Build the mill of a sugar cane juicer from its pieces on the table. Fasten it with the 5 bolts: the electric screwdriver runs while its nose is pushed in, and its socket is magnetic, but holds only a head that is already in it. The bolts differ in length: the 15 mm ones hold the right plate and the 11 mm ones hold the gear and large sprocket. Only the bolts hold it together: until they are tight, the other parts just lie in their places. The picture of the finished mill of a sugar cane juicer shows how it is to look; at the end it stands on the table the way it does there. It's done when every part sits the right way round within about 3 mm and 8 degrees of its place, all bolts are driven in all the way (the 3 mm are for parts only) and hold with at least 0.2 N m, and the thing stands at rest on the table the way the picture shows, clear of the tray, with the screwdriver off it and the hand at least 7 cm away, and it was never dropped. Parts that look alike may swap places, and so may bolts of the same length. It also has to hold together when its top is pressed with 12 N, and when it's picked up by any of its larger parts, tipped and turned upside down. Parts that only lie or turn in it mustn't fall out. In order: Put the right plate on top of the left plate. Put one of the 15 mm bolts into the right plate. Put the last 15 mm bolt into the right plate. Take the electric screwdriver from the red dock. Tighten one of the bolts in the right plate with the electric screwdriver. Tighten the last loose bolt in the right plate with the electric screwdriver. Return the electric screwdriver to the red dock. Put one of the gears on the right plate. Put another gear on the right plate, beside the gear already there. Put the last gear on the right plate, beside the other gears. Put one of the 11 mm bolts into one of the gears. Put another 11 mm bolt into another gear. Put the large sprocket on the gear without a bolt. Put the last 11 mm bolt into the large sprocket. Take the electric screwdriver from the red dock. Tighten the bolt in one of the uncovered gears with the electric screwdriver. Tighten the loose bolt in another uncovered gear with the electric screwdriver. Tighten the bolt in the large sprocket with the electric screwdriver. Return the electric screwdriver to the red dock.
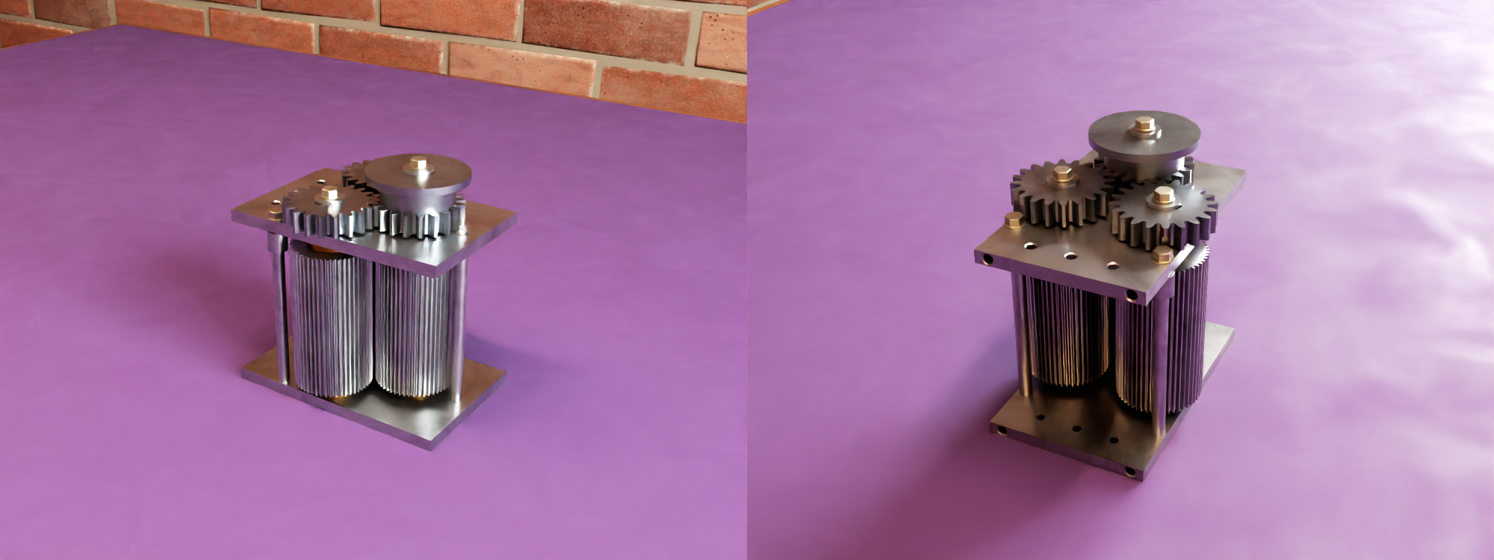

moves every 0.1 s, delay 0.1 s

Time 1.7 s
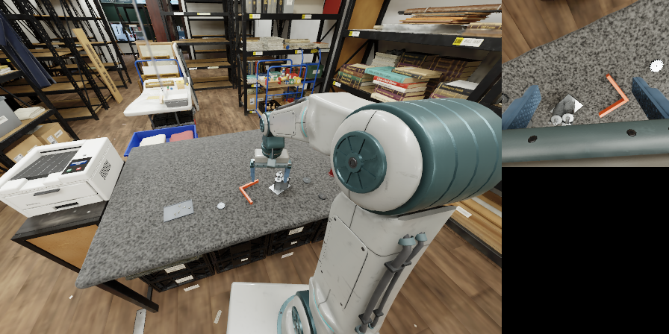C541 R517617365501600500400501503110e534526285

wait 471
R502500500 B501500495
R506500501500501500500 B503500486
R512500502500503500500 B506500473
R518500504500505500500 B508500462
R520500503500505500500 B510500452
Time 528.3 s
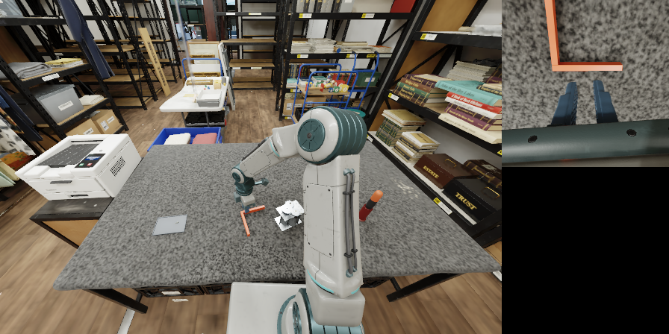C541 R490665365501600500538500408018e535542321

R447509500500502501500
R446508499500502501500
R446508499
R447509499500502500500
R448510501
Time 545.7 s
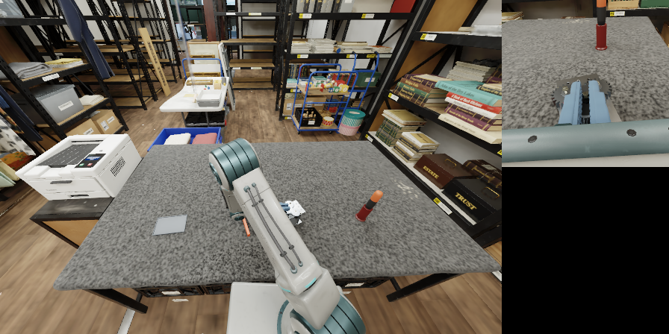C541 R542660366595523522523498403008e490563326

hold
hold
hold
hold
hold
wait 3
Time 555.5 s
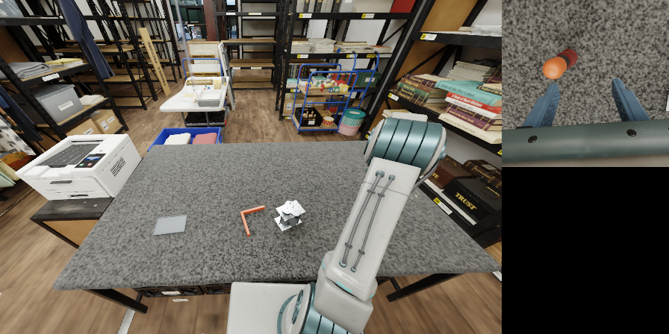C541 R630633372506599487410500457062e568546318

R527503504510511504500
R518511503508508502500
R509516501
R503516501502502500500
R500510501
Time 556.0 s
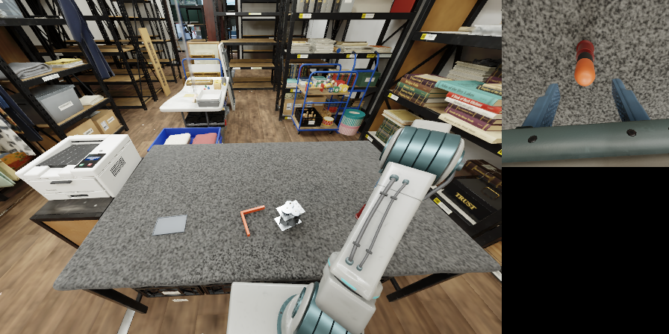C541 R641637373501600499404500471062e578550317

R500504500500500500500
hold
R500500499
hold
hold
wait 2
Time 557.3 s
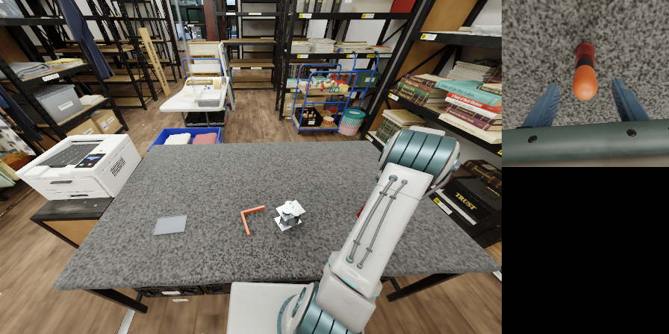C541 R641647373500600500404500471062e580553319

R501534500
R500526500
R499518500
R499509500
hold
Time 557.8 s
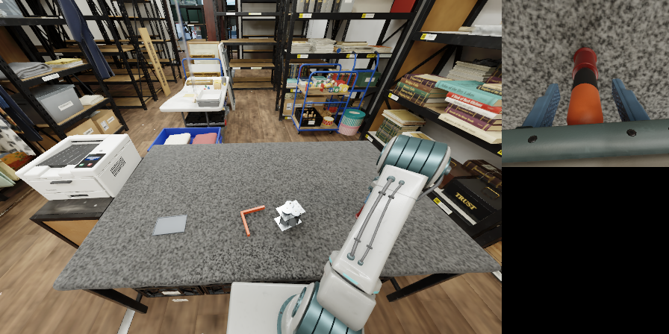C541 R641661373500600500404500471062e583558322

hold
R499499500500500500460
R500499500500500500460
R500500500500500500460
R499500500500500500468
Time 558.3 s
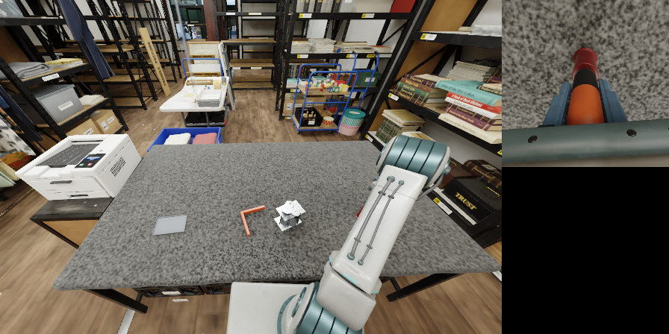C541 R641661373501600500404501471031e583558322

hold
hold
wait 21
R500494499
R501486499
R502474499
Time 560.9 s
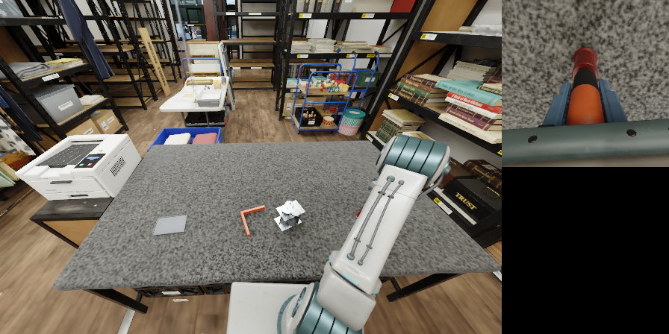C541 R640660373500600500404500471031e583558322

R502464500
R501457501
R499454501
R495458500
R490466499
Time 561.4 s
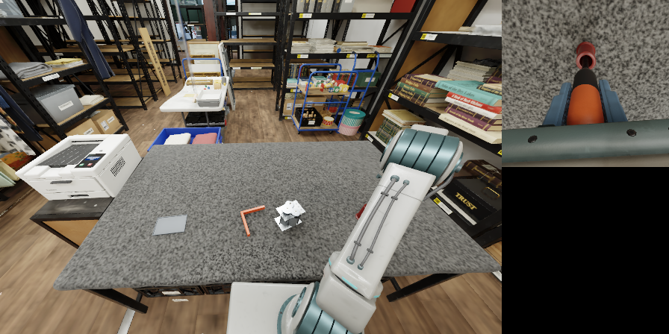C541 R640639373501600500404501471031e579551317

R479477498
R469487497
R458492496
R452492495
R448491494
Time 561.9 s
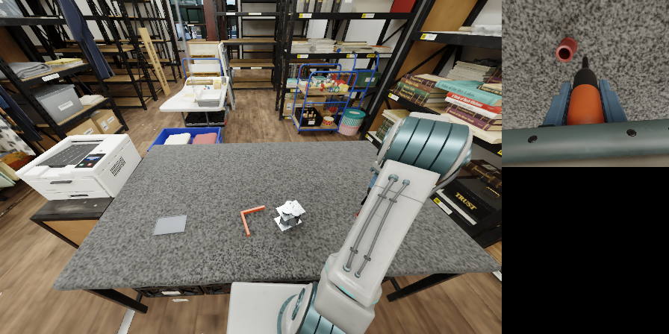C541 R624631371501600500404501471031e567541310

R446490494
R445491494
R445493494
R446495494
R446495495
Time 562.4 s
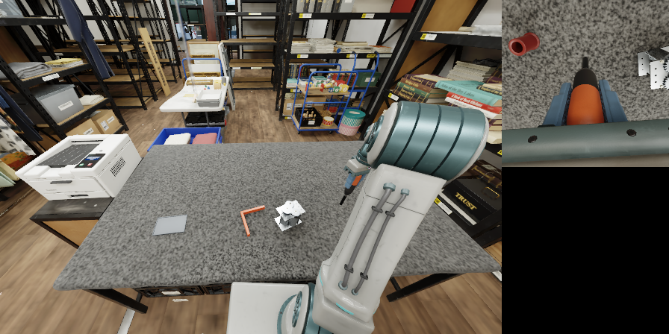C541 R596628368501600500404501471031e553532300

R447494495
R448492495
R448493494
R447494495
R450496494
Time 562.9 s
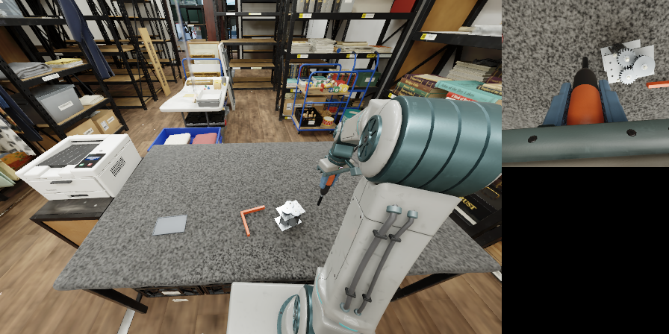C541 R572625366501600500404501471031e545528292

R454496493
R463501494
R472508498
R484513501
R493514501
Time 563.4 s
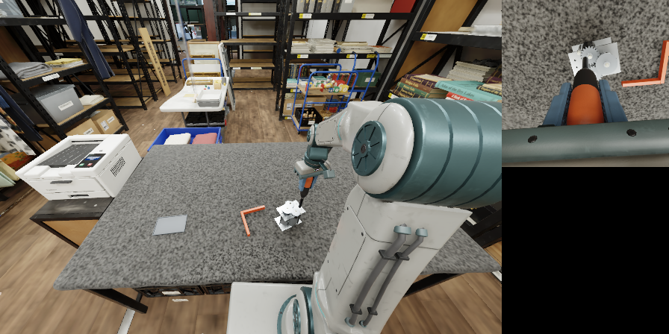C541 R552627364501600500404501471031e540526287

R498510500
hold
hold
hold
hold
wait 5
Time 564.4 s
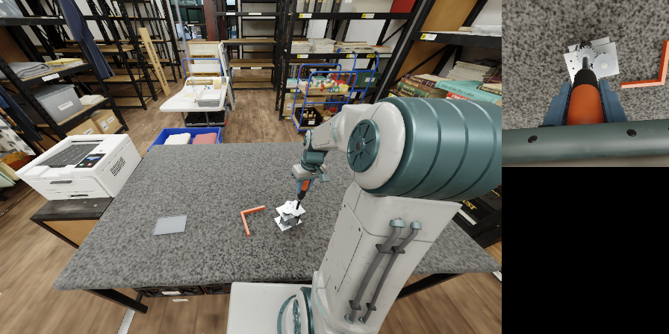C541 R551630364501600500404501471031e540527289

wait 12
R500500500
R499502499
R499504499
R498505500
R499506500
R499506500
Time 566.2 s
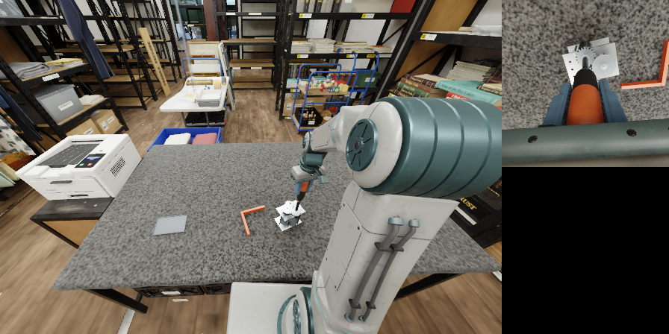C541 R551632364501600500404501471031e540527289

R500506499
R500506500
R500506500
R500506500
R500505500
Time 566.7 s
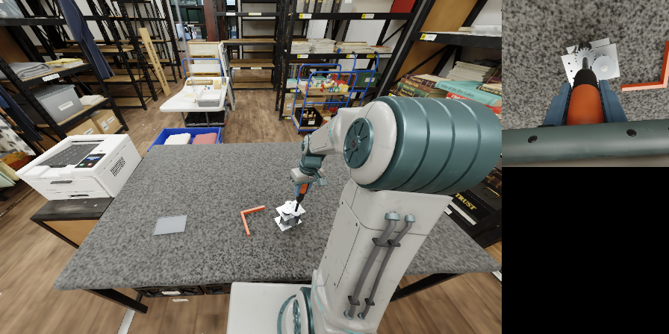C541 R551635364501600500404501471031e540528291

hold
R500504500
R500505500
hold
hold
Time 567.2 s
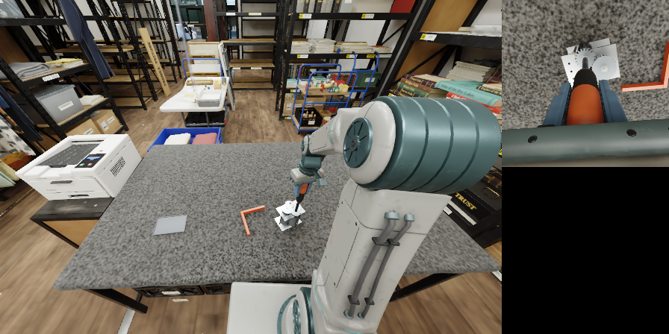C541 R551635364501600500404501471031e540528292

R500505500
hold
R500505500
hold
R500505500
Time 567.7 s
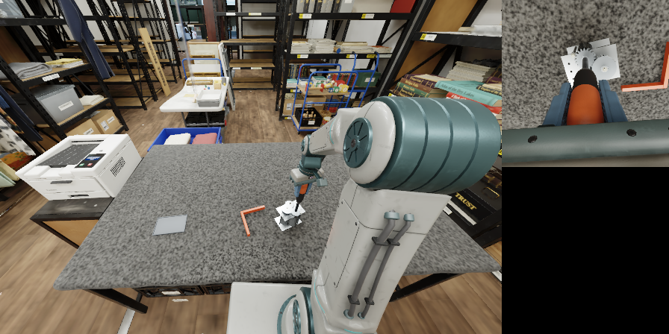C541 R551635364501600500404501471031e540528292

hold
R500505500
hold
R500505500
hold
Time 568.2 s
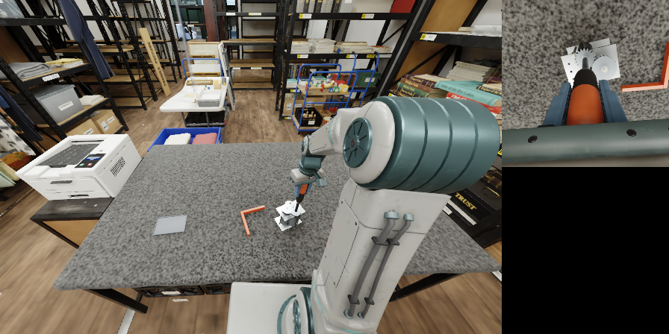C541 R551636364501600500404501471031e540528292

R500505500
hold
R500505500
hold
R500505500
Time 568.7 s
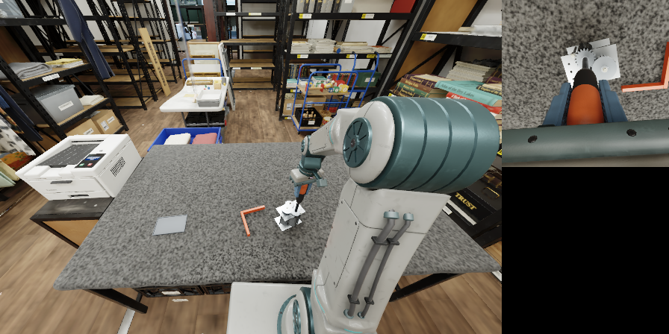C541 R551636364501600500404501471031e541528292

hold
R500505500
hold
R500505500
hold
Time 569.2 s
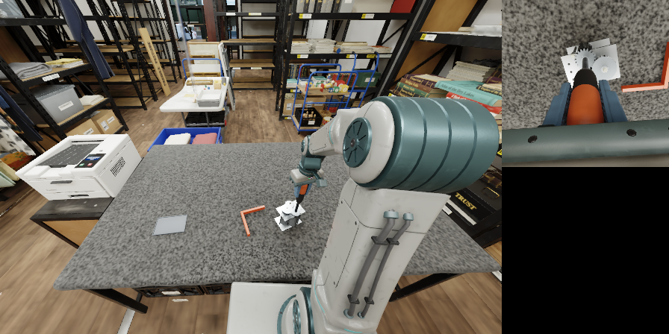C541 R551636364501600500404501471031e541528292

R500505500
hold
R500505500
hold
R500506500
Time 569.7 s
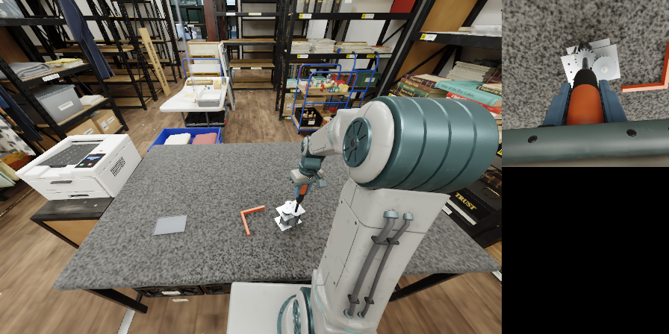C541 R551636364501600500405501470031e541528292

hold
R500505500
hold
hold
hold
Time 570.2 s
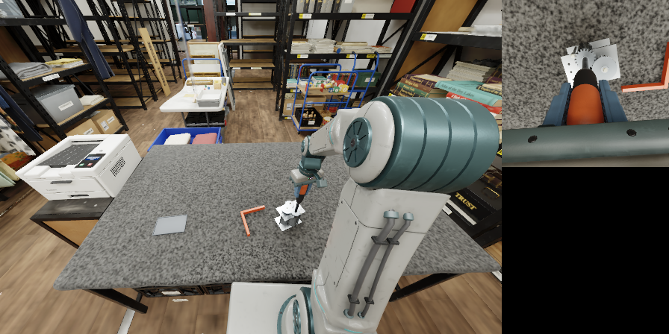C541 R551636364501600500404501471031e541528292

hold
hold
hold
hold
hold
hold
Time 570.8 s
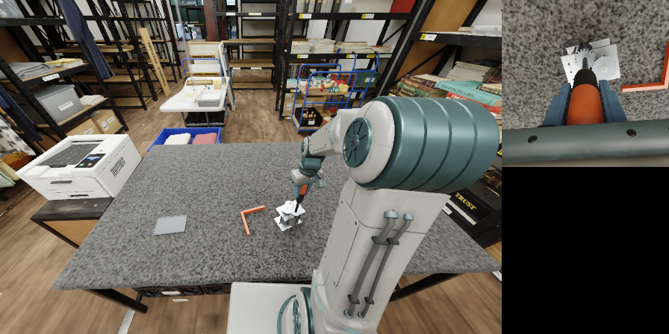C541 R551636364501600500404501471031e541528292

hold
hold
hold
hold
hold
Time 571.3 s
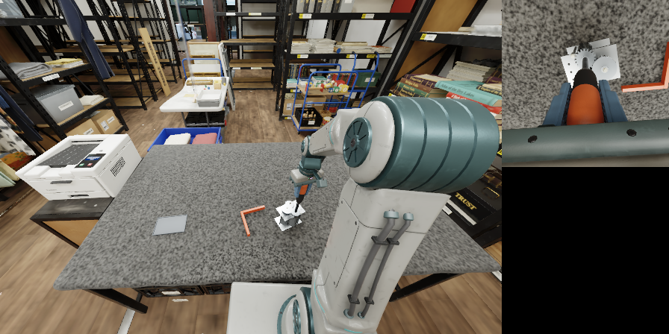C541 R551636364501600500404501471031e541528292

hold
hold
hold
hold
hold
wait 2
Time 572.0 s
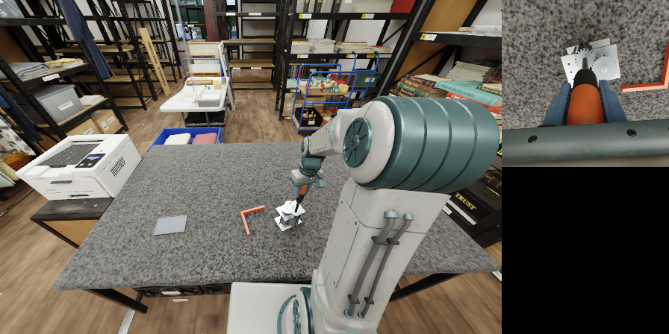C541 R551636364501600500404501471031e541528292

hold
hold
hold
hold
hold
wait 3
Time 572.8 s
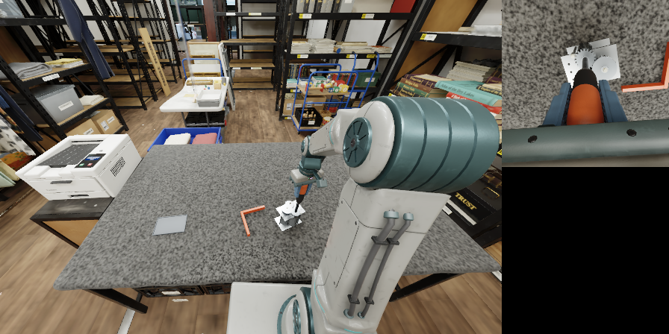C541 R551636364501600500404501471031e541528292

hold
hold
hold
hold
hold
hold
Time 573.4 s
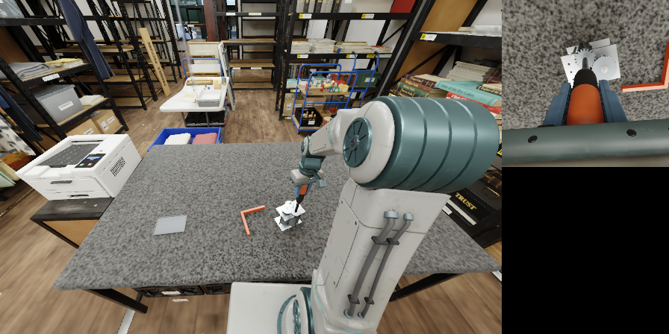C541 R551636364501600500404501471031e541528292

hold
hold
hold
hold
hold
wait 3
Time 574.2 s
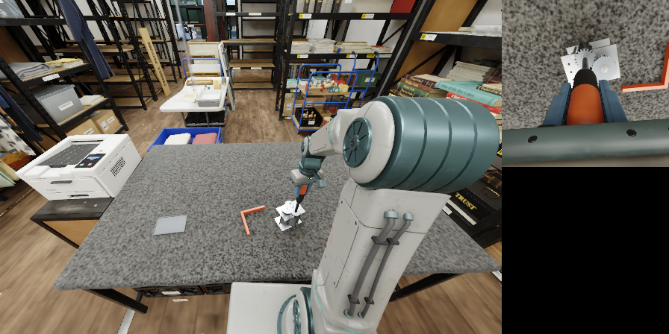C541 R551636364501600500404501471031e541528292

hold
hold
hold
hold
hold
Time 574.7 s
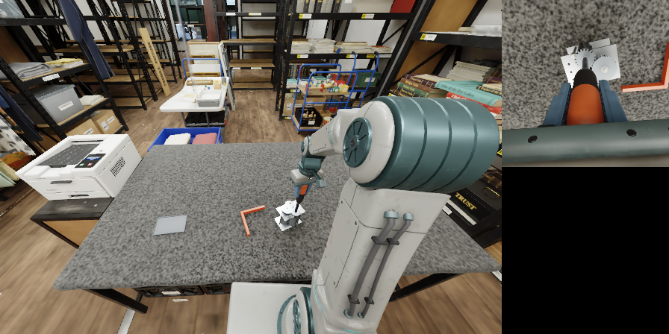C541 R551636364501600500404501471031e541528292

hold
hold
hold
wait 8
R500502500
R500496500
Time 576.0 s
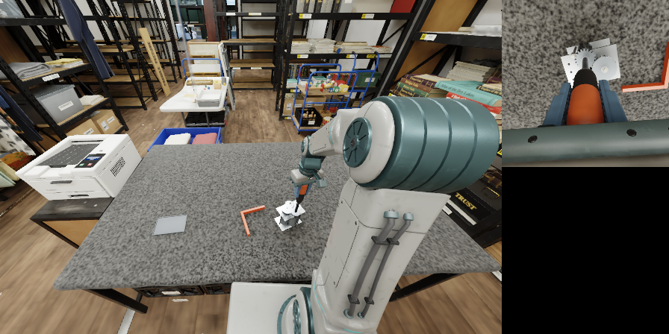C541 R551636364501600500404501471031e541528292

R501488500
R501482500
R500478502
R497483505
R494490512
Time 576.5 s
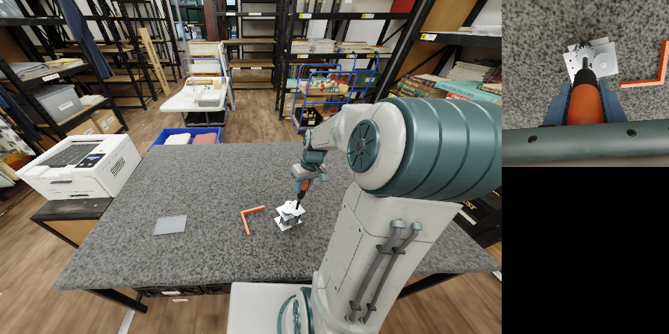C541 R551629364501600500404501471031e540527289

R491496518
R490500521
R491503520
R494504515
R497507508
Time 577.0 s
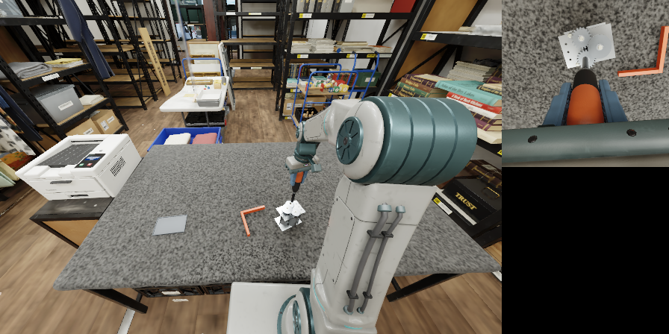C541 R546628373501600499404501471031e540529295

R499506503
R500504500
hold
hold
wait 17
R501499500499500502500
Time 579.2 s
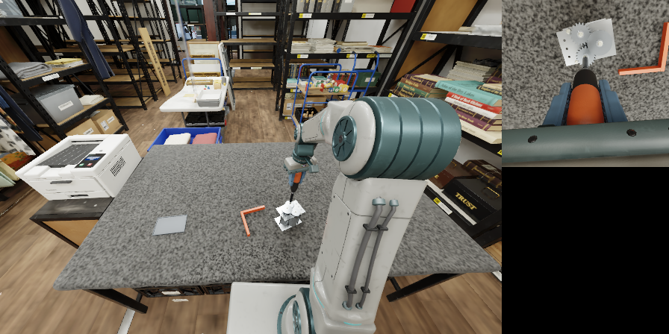C541 R546631374501600500404501471031e540530297

R504500501498500504500
R508502503497500507500
R511503504497501509500
R513504505497501511500
R513504505496500511500
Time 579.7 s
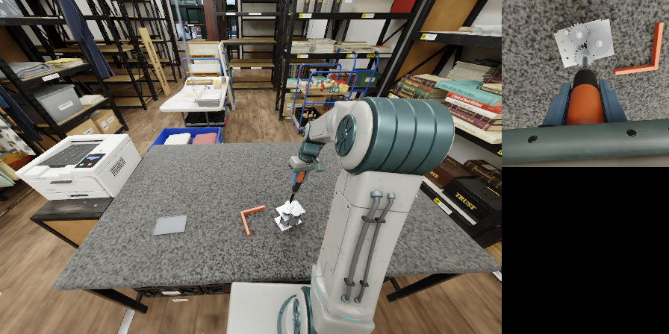C541 R549632376490599496405489472031e543531301

R512504505496500510500
R510502504497500508500
R507501502498500506500
R504500501499500504500
hold
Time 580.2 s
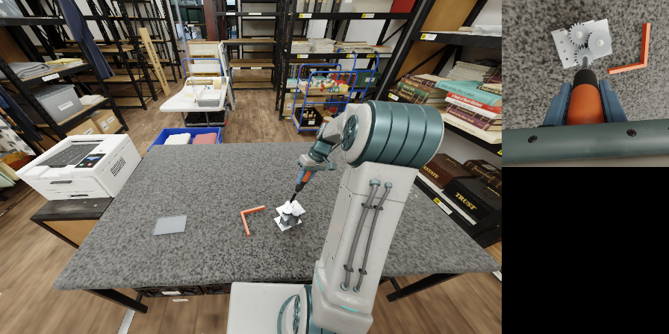C541 R554634378475596490407473473031e549535308

hold
hold
hold
R500499500
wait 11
R500501500
R500502500
R500503499
